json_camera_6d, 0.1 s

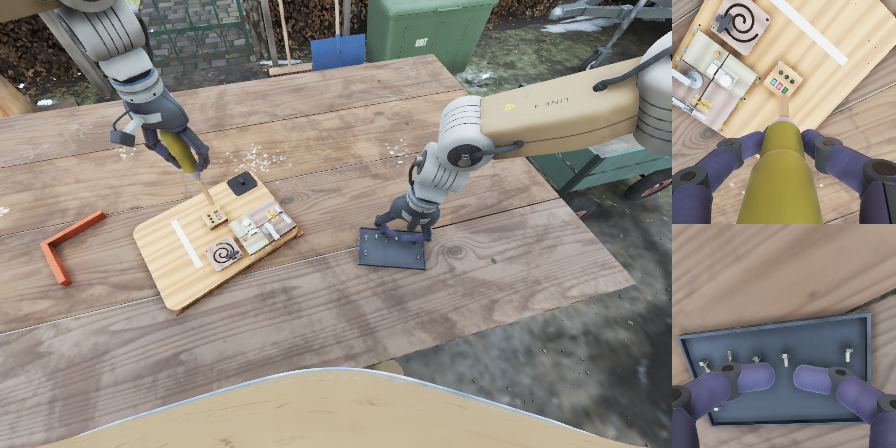R 138 32 640, -12 51 85, 95 30 -5, 12, tips 0 -14 130, 0 14 131. L -281 -115 537, 0 53 85, -98 -16 10, 22, tips 0 19 145, 0 -20 146. Base. Head 0 57. Camera 574, 0 -54 -84
{"right": {"position": [0.138, 0.032, 0.640], "rotation": [0.278, -0.807, 0.521, 0.954, 0.297, -0.049], "gripper": 0.012, "thumb": [0.000, -0.014, 0.130], "index": [0.000, 0.014, 0.131]}, "left": {"position": [-0.281, -0.115, 0.537], "rotation": [-0.186, 0.832, -0.523, -0.982, -0.159, 0.097], "gripper": 0.022, "thumb": [0.000, 0.019, 0.145], "index": [0.000, -0.020, 0.146]}, "base": [0.000, 0.000, 0.000], "head": [-0.001, 0.994]}

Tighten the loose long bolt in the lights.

{"right": {"position": [0.138, 0.033, 0.640], "rotation": [0.279, -0.807, 0.521, 0.954, 0.297, -0.050], "gripper": 0.011, "thumb": [0.000, -0.014, 0.131], "index": [0.000, 0.014, 0.131]}, "left": {"position": [-0.285, -0.093, 0.521], "rotation": [-0.186, 0.830, -0.526, -0.983, -0.158, 0.098], "gripper": 0.006, "thumb": [0.000, -0.012, 0.130], "index": [0.000, 0.024, 0.120]}, "base": [0.000, 0.000, -0.001], "head": [-0.002, 0.994]}
